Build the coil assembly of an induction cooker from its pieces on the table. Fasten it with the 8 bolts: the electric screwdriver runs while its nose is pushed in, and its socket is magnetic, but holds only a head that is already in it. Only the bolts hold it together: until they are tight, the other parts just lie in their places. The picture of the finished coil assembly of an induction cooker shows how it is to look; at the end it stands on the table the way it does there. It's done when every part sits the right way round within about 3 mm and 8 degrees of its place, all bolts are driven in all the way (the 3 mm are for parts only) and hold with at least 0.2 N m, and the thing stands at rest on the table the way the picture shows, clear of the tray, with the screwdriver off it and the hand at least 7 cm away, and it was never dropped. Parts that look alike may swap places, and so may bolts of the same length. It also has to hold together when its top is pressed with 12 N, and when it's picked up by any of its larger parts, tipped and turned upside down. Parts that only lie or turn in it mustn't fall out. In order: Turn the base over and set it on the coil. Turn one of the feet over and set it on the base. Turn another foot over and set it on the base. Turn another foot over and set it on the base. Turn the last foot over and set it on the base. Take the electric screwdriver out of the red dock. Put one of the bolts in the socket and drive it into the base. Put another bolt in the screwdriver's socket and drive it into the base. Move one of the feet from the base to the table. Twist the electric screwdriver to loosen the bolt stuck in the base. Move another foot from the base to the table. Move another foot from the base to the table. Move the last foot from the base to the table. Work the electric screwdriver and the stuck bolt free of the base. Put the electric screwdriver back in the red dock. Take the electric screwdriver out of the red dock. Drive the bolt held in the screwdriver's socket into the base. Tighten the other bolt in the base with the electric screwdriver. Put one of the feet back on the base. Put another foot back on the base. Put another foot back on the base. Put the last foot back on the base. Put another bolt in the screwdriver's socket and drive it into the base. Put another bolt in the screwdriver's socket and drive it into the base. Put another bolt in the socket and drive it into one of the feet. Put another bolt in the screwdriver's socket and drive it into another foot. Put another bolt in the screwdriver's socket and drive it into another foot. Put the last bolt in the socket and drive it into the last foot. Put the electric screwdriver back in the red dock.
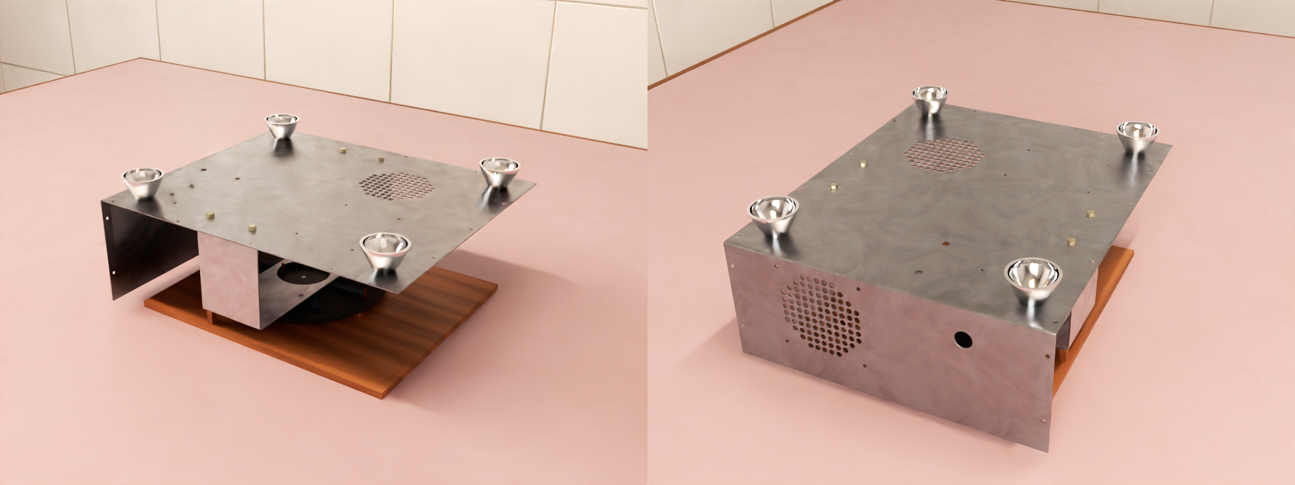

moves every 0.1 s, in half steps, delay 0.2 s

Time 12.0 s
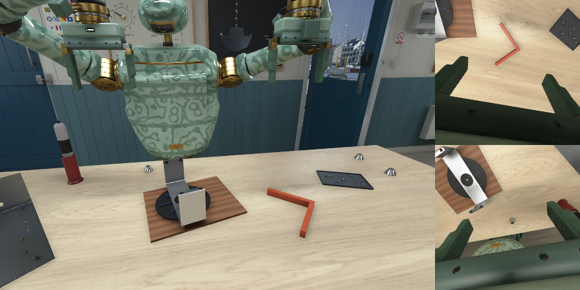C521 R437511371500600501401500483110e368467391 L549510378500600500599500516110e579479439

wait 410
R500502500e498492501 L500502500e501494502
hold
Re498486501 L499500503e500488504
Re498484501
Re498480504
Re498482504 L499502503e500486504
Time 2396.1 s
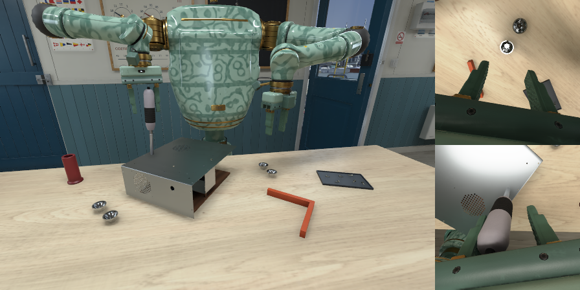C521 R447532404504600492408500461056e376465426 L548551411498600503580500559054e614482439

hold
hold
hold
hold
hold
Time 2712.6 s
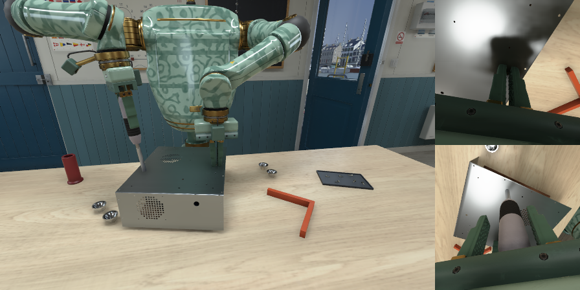C521 R449533370509599505444501583056e380468400 L500566380500600500599500516006e556478413

hold
hold
hold
hold
hold
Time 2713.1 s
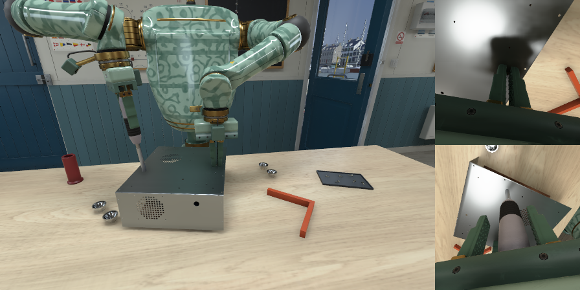C521 R449533370509599505444501583056e380468400 L500566380500600500599500516006e556478413

hold
hold
R499500498502508499500
R499500498503522501500
R500502500504532502500
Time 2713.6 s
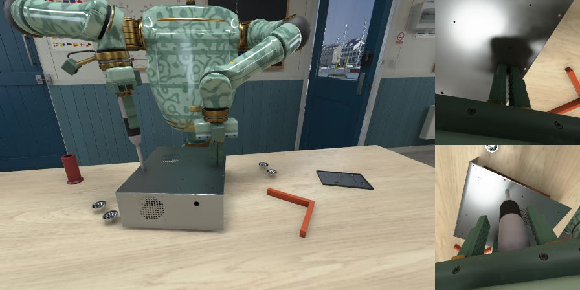C521 R448533370509599505448501585056e380468401 L500566380500600500599500516006e556478413

R502502499504534502500
R501502497501534502500
R499500498501534502500
R500500500503534501500
R502502499504534502500
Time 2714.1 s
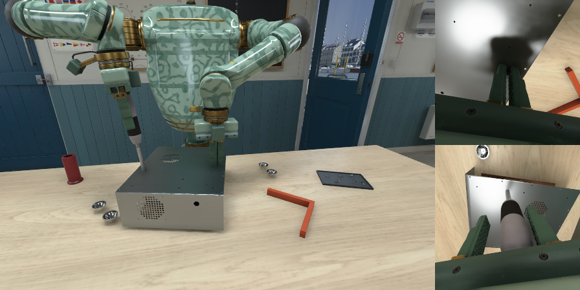C521 R448533370509600504478498598056e380470401 L500566380500600500599500516006e556478413

R501502497504534502500
R501500497503534501500
R500500500503534501500
R500502500503534501500
R501502497501534502500
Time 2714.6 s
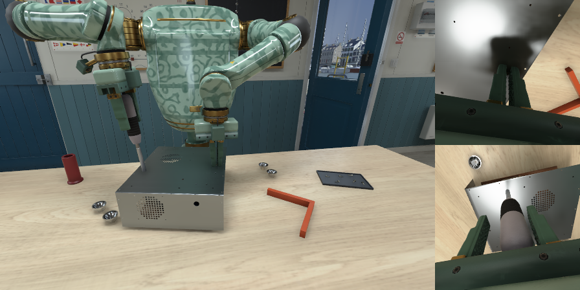C521 R448533370509599505508495600056e380471401 L500566380500600500599500516006e556478413

R502500499502534503500
R500500500504534502500
R499500498503532501500
R499500498503534501500
R500502500503534501500
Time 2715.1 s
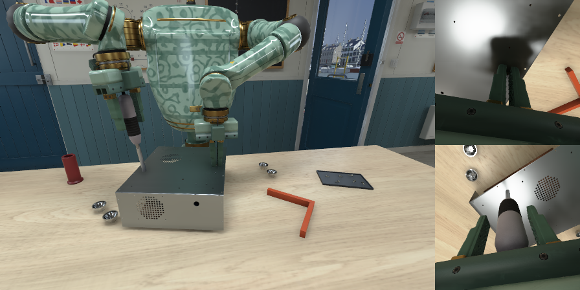C521 R448533370509600504540493591056e380473401 L500566380500600500599500516006e556478413

R500502500503534501500
R499500498504534502500
R499500498504534502500
R502500499503534501500
R502500499503534501500
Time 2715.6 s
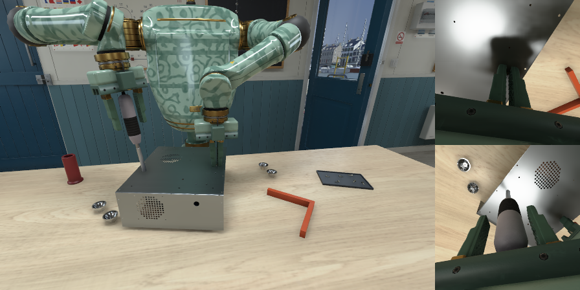C521 R448533370509600504570491571056e379474401 L500566380500600500599500516006e556478413

R499498498503534501500
R499498498504534502500
R499500498504534502500
R502502499503534501500
R500502500503534501500
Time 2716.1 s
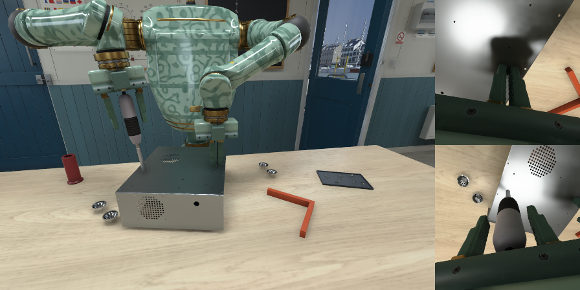C521 R448533370509600504590490543056e379476401 L500566380500600500599500516006e556478413

R500500500504534502500
R499500498504534502500
R501502497501526502500
hold
hold
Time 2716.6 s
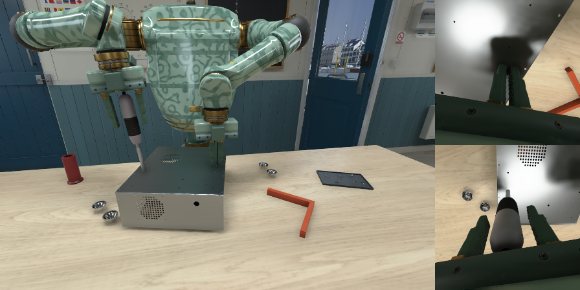C521 R448533370508600504598491517056e379477401 L500566380500600500599500516006e556478413

hold
hold
hold
hold
hold
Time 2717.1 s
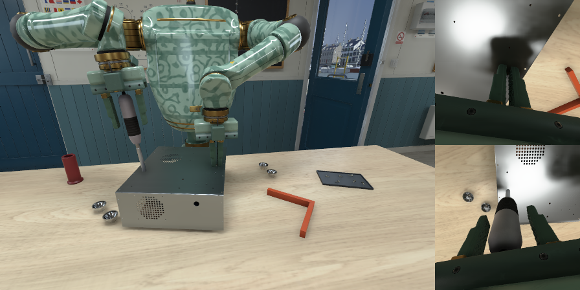C521 R448533370508600504598491517056e379477401 L500566380500600500599500516006e556478413

hold
hold
R500500500
L499516503
hold
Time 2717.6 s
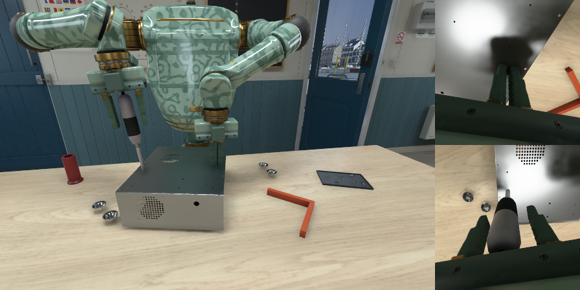C521 R448533370508600504598491517056e379477401 L500566380500600500599500516006e556478413

hold
hold
hold
hold
hold
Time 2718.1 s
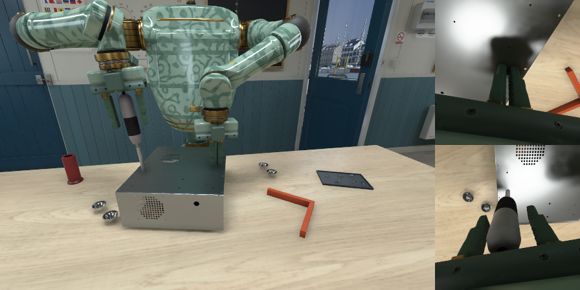C521 R448533370508600504598491517056e379477401 L500566380500600500599500516006e556478413

hold
hold
hold
hold
hold
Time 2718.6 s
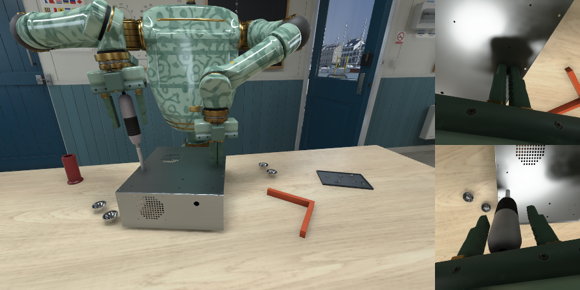C521 R448533370508600504598491517056e379477401 L500566380500600500599500516006e556478413

hold
hold
hold
hold
hold
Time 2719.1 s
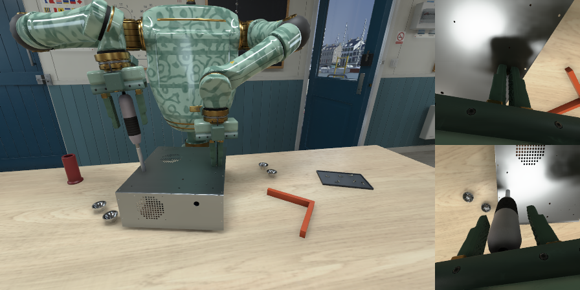C521 R448533370508600504598491517056e379477401 L500566380500600499599500516006e556478413

hold
hold
hold
hold
hold
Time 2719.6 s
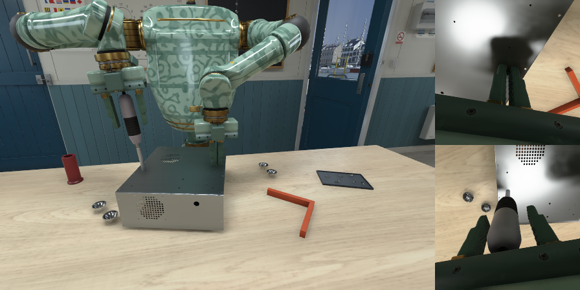C521 R448533370508600504598491517056e379477401 L500566380500600500599500516006e556478413

hold
hold
hold
hold
hold
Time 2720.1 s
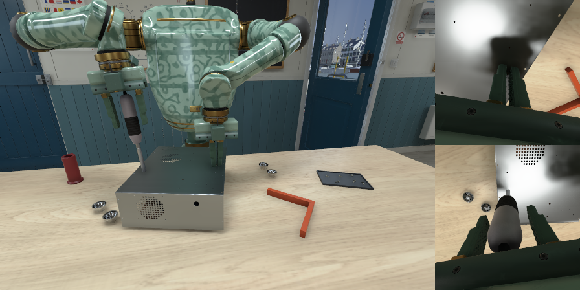C521 R448533370508600504598491517056e379477401 L500566380500600500599500516006e556478413

hold
hold
hold
hold
hold
